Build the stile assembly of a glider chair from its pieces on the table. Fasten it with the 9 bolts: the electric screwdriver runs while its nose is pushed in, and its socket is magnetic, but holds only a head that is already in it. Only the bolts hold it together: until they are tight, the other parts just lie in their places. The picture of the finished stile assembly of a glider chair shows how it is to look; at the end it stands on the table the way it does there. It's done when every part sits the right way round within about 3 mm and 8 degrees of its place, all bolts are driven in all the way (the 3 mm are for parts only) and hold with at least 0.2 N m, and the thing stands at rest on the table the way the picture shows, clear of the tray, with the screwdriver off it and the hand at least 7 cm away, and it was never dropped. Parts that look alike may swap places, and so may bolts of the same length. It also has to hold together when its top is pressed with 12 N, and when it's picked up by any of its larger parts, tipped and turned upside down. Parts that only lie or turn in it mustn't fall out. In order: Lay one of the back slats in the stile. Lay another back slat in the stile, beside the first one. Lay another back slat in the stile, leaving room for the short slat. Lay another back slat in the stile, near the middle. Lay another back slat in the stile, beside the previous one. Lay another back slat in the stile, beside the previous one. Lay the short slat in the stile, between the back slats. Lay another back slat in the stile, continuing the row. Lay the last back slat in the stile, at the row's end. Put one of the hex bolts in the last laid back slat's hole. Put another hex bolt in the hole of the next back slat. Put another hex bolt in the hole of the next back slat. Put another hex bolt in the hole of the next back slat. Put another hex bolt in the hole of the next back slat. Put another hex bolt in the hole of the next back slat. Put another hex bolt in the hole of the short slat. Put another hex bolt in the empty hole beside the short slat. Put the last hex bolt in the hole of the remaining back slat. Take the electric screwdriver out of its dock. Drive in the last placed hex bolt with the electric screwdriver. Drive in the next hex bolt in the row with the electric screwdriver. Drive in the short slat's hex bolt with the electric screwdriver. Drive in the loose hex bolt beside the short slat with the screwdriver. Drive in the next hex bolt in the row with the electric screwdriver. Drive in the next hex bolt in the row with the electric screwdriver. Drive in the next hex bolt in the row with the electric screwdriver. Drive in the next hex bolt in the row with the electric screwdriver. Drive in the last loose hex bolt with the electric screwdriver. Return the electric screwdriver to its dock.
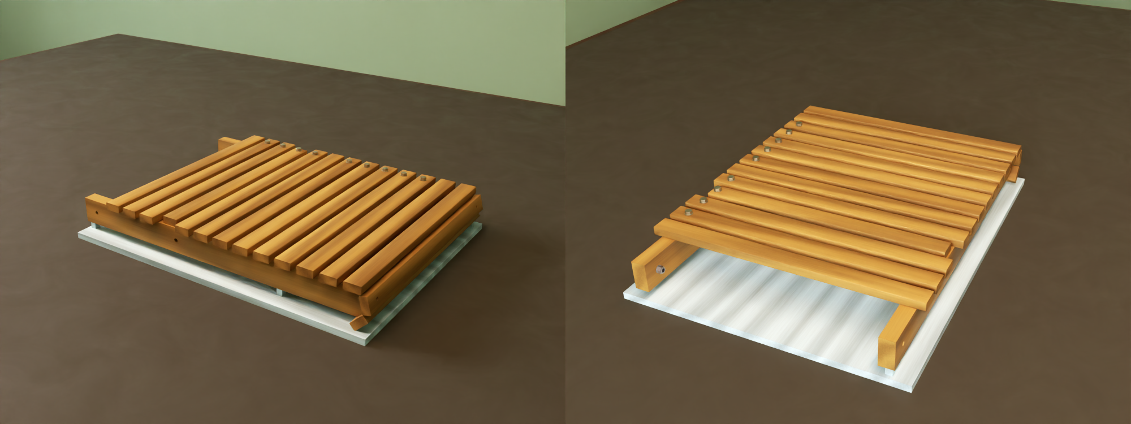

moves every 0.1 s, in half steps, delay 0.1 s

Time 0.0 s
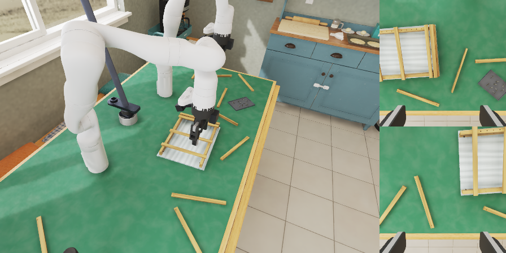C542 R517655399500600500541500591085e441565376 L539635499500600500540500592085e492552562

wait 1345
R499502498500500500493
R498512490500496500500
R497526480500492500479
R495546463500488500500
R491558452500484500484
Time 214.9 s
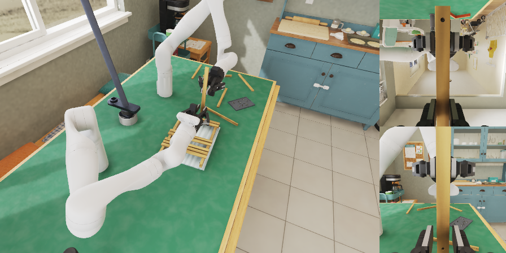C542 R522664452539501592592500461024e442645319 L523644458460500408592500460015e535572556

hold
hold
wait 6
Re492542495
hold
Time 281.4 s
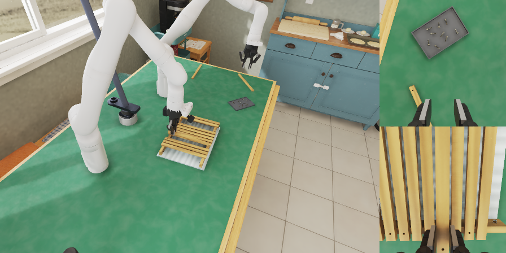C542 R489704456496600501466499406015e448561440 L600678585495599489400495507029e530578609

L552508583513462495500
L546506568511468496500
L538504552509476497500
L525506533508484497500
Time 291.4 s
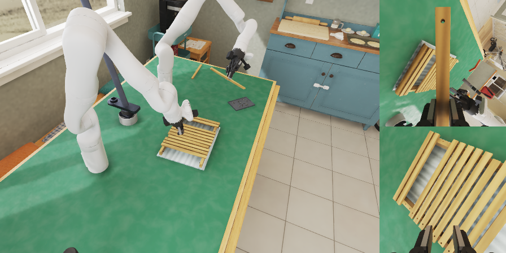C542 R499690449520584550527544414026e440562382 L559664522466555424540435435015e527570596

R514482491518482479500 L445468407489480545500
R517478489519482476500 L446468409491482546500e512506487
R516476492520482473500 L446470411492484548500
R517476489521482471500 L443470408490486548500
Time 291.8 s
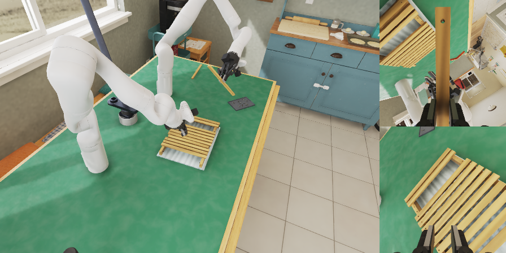C542 R502686447526574562544548424021e438571362 L548657503462538415568449447015e528570592

R517474487524482466500 L445468407490488548500
R520470484524482461505 L446468405490490548500
R519468482525482457500 L449468406492492548500
R521464482526482454500 L448466410492494548500
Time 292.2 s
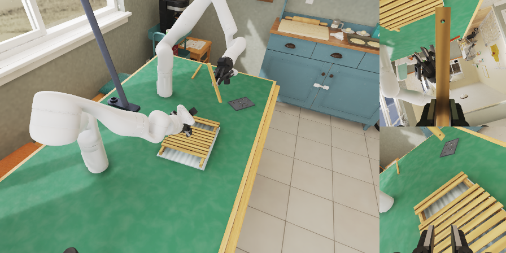C542 R506680444533557576565545438023e433591338 L537650483460518410586473456015e534573587

R523460481528482447500 L452470415492496541500
R526456478528484443500 L457482422495498532500
R528456479529488440500 L465492434496498518500
R530456483529492438500 L476496451498498507500
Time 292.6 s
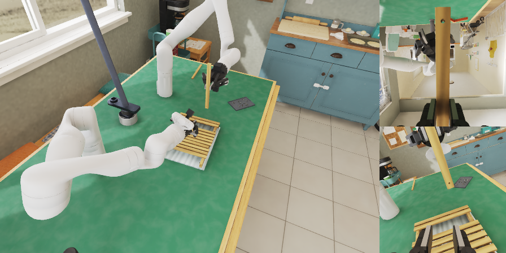C542 R511671440538528588585525455026e425626317 L527644465459502409591497459015e542578579

R526466497523496451503 L485500469
R523480515514498474500 L493500486
R514490527514498491500
R499500498499500498497 L500500500
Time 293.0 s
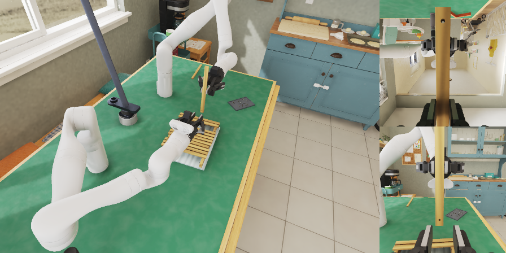C542 R516664437541506591591500459027e423654313 L523643458460500409591500460015e544579574

hold
R501500497
hold
hold
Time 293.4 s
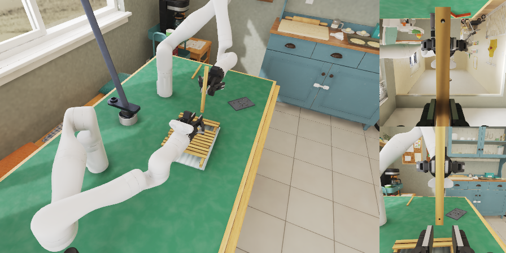C542 R516664437541507591591499459024e423654313 L523643458460500409591500460015e544579574

hold
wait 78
Re503490501
Re503478501
Re504466501
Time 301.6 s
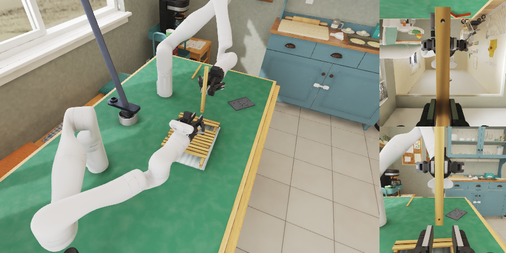C542 R516664437541506591591499459024e423654313 L523643458460500409591500460015e544579574

Re505466502
Re505466502
Re506466504
Re506464504
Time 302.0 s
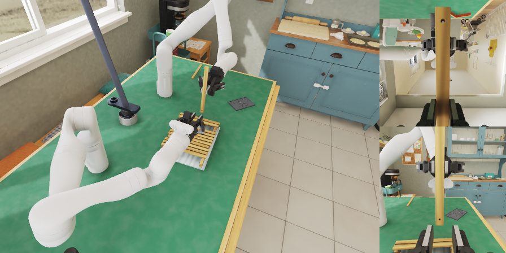C542 R516664437541506591591499459024e424647313 L523643458460500409591500460015e544579574

Re506464504
Re507464506
Re507464506
Re507462508
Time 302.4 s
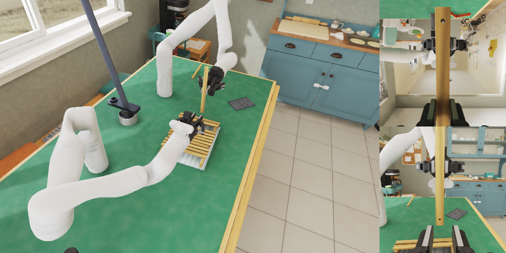C542 R516664437541506591591499459024e425639314 L523643458460500409591500460015e544579574

Re510462509
Re510460511
Re511458513
Re514456514
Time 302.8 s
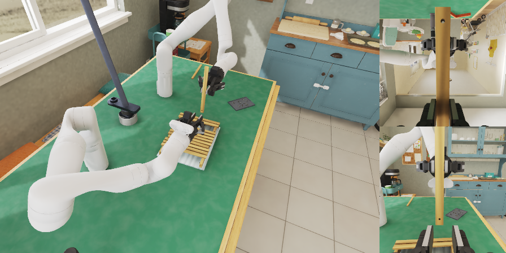C542 R516664437541506591591499459024e427631316 L523643458460500409591500460015e544579574

Re514456516
Re515454518
Re518454521
Re519452523
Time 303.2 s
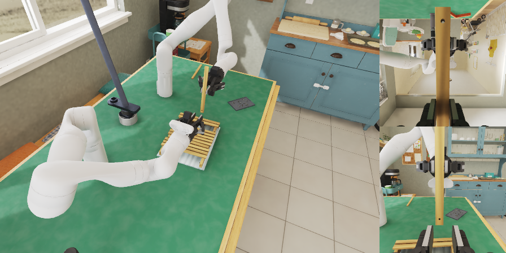C542 R516664437541506591591499459024e429621320 L523643458460500409591500460015e544579574

Re520452527
Re523452528
Re524452532
Re527452533
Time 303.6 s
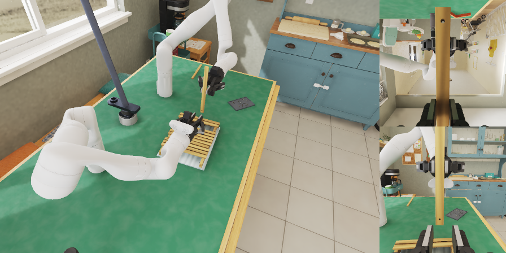C542 R516664437541506591591499459024e434611325 L523643458460500409591500460015e544579574

Re528454537
Re529456538
Re530458540
Re532462540
